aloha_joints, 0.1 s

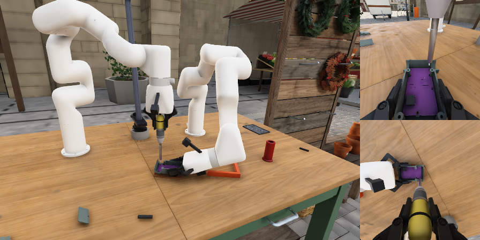R joints 31 -3 16 123 1 60 76, 366 1 211, -1 1 -100, -49 -87 0, 31. L joints 9 39 3 116 65 77 -155, 413 43 33, -46 -82 -34, -87 49 0, 62. Camera 1054 -230 480, -86 39 -33, 41 91 3
[0.158, 0.686, 0.054, 2.031, 1.128, 1.352, -2.713, 0.70, 0.534, -0.045, 0.283, 2.141, 0.024, 1.044, 1.319, 0.35]

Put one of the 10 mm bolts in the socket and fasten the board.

[0.158, 0.686, 0.054, 2.031, 1.128, 1.352, -2.713, 0.59, 0.535, -0.039, 0.286, 2.153, 0.023, 1.026, 1.322, 0.00]
